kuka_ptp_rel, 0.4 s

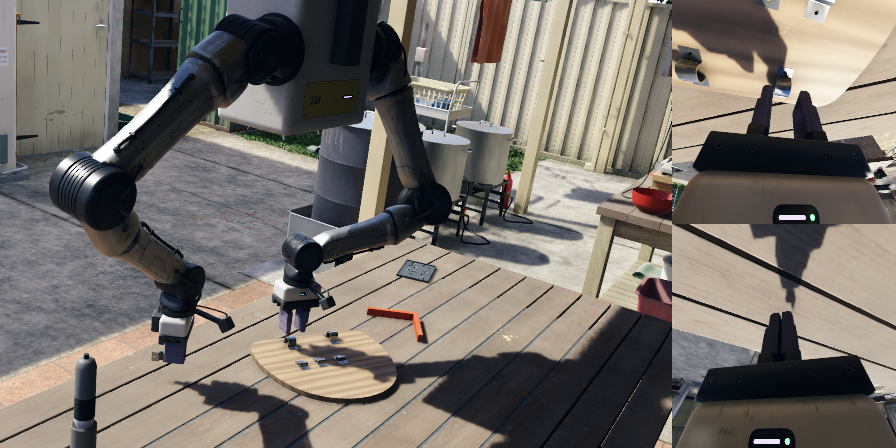R joints -9 58 -88 111 -7 -50 61, -26 -285 55, -3 5 -100, 53 -84 -6, 1. L joints 30 10 -123 101 -161 76 94, 66 -8 63, 0 -3 -100, -44 -90 3, 28. Torso joints 570. Base. Camera 884 -1315 801, -47 83 -30, 84 53 13

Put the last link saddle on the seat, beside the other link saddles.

R: PTP_REL {A1 13.39, A2 3.24, A3 -2.02, A4 5.14, A5 27.86, A6 9.38, A7 -9.92}
R: GRIP(0.3)
L: PTP_REL {A1 2.70, A2 3.81, A3 10.40, A4 7.23, A5 5.18, A6 -4.19, A7 6.89}
L: GRIP(35.6)
SET_torso({t1 -1.1})
